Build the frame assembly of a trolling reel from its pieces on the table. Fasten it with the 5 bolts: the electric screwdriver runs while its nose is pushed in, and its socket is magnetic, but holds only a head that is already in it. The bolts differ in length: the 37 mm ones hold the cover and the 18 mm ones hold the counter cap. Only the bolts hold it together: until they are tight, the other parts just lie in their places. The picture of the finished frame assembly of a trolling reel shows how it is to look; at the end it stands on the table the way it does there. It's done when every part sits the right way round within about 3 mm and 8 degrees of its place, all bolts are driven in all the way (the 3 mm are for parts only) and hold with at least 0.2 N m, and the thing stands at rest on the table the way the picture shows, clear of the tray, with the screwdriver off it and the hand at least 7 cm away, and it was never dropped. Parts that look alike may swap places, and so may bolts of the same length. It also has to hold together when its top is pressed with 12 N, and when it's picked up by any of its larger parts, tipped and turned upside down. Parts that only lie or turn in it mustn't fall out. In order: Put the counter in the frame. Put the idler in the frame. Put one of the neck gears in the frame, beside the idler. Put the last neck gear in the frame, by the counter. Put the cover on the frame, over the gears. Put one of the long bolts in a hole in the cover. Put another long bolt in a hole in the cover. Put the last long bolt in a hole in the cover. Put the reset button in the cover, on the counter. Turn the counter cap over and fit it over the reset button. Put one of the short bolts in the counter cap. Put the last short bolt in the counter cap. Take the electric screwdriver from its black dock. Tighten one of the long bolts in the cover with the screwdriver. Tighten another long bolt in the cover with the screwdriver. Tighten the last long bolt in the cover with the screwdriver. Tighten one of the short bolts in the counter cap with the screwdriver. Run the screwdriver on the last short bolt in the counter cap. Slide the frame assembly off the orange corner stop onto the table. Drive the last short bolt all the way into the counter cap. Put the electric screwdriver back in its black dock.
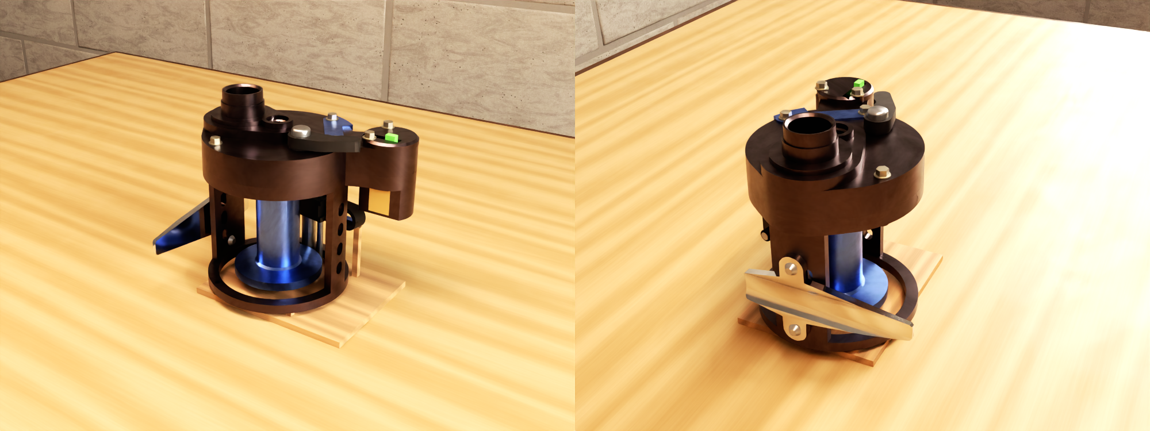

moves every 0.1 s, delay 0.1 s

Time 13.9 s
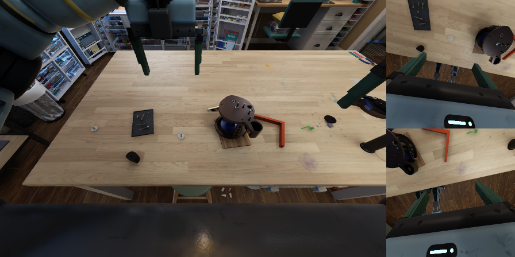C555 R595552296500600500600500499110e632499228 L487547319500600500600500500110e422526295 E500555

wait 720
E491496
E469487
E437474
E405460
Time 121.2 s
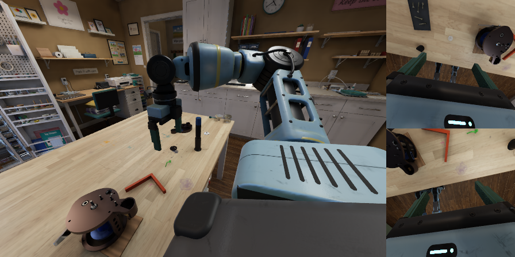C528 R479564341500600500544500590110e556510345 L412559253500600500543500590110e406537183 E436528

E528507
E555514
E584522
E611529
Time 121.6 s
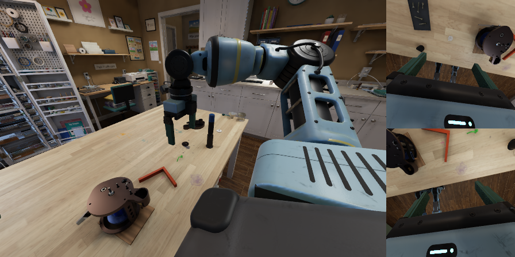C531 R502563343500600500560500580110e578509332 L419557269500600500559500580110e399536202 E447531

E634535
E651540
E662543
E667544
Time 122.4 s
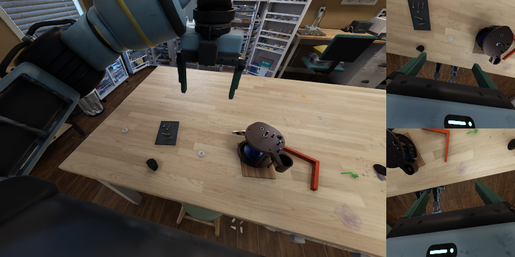C551 R614554253500600500592500461110e622500176 L523549316500600500592500462110e453528318 E523551

E596525
E566517
hold
hold
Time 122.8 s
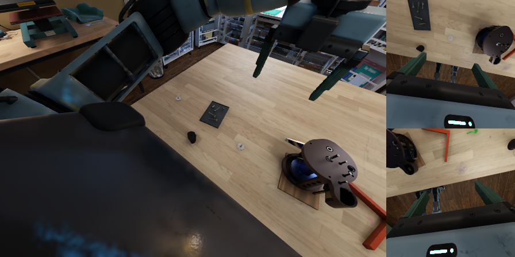C556 R616552214500600500573500432110e597498139 L551547304500600500574500433110e487526330 E542556

hold
hold
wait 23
R501500499
R502500498
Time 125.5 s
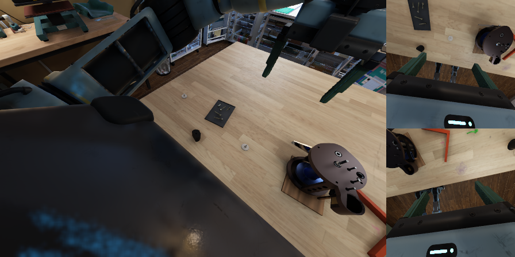C557 R616552212500600500572500431110e596498137 L552547303500600500573500431110e488526330 E543556

R503499497501501500500
R504499495502502500500e498503493
R505499493502502500500
R506499492503502500500e496505490
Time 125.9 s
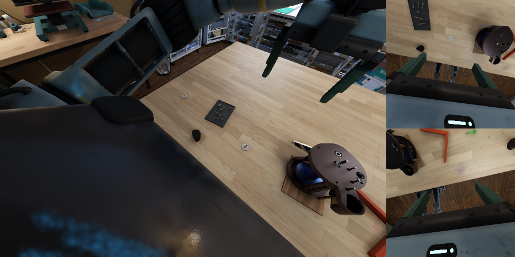C557 R618552209500600503570502429110e595500134 L553547303500600500573500431110e488526330 E543556

R507500491503503500500
R507499490503503500500e496508488
R508500490504503500500e496508487
R508501489505503500500
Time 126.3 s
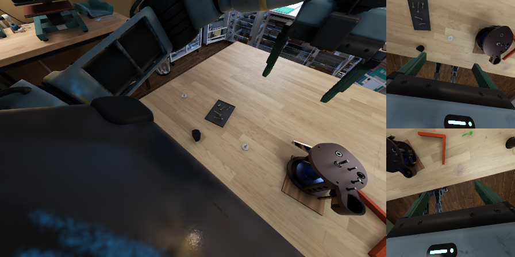C557 R621551205500600509567507426110e594503129 L552546303500600500573500431110e488526330 E543556

R508502489505502500500e497513485
R509503489505502501500
R509504490505502501500e497515487
R508506491506502501500
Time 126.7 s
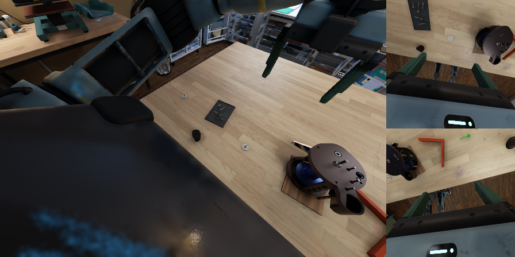C557 R624553200499599516565513425110e593511123 L553547303500600500573500431110e488526330 E543556

R507506493506502501500e498519489
R507507495506501502500
R506508498506500502500
R505509501507499501500
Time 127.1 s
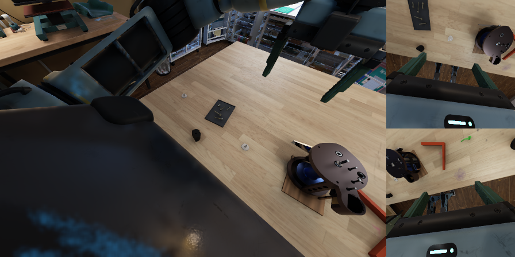C557 R627555198497597526563522426110e592519118 L552546303500600500573500431110e488525330 E543556

R504510504507498501500e504524496
R504510507506497502500e507526500
R503510510506496502500e509525503
R502509513506495501500e509523505
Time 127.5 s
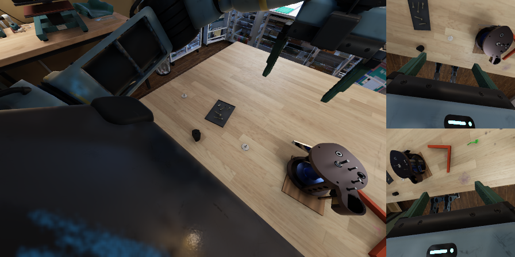C557 R629560201493593535566531431110e595531118 L552547303500600500573500431110e488526330 E543556

R501506517506494500500
R499508520505494500500
R499504523505493499500e513518514
R498503524504492499500e514516517
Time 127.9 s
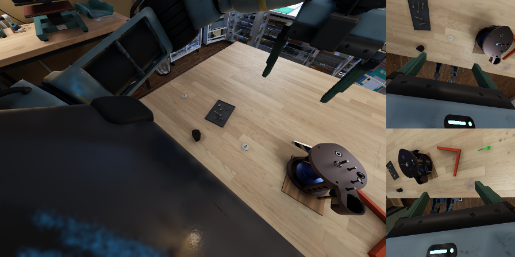C557 R629564211489590543573536442110e600540123 L553547303500600500573500431110e489526330 E543556

R497501526503492498500e513511518 Le500501500
R496500527503492497500e513506519
R496498527503491496500e513504519
R495496527502491496500e513502521 Le500499500
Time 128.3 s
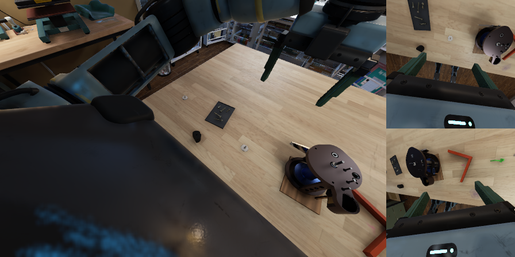C557 R628565222488589545581535452110e606544131 L553549303500600500573500431110e489528330 E543556

R494493526501491495500e512498521
R494492525501491494500e511494520
R494492524500492494500e510493520
R494491523500492494500e509491520
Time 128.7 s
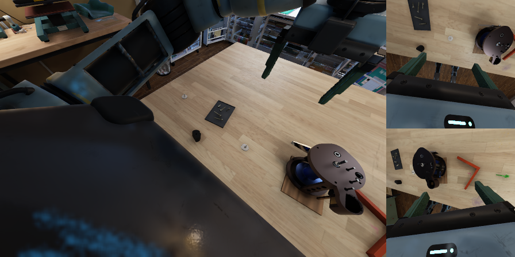C557 R625560233489589544589528464110e611541141 L553547303500600500573500431110e489527330 E543556

R494491521500492494500e507488518
R495491519499493493500e506488517
R496490517499494493500e505487516
R496491515499495493500e504487515
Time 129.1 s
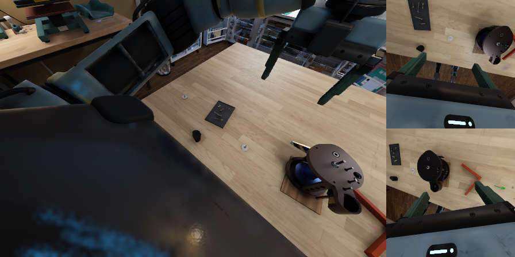C557 R623558242493591542595519474110e614538149 L553549303500600500573500431110e489528331 E543556

R496491513498495493500e503486513
R497491512498495494500e502486512 Le501503500
R498492510499496494500
R498493508499497495500e500489508
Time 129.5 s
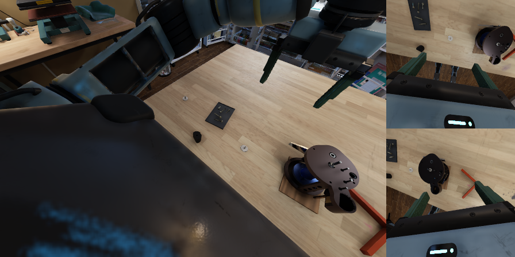C557 R623557248500592539598509480110e616535155 L553552304500600500573500431110e489530331 E543556

R498492507499497495500 Le500500500
R498494506499498496500e499489506
R499498504498499497500 Le502504500
R500492504500499497500e497488502
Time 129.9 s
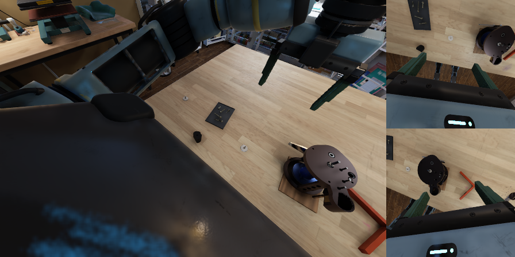C556 R622554251504592538599502484110e616532158 L554552304501600500573499431110e489531331 E543556

R499501501499499498500 Le501505500
R500495500e498495499
Le499496500
hold
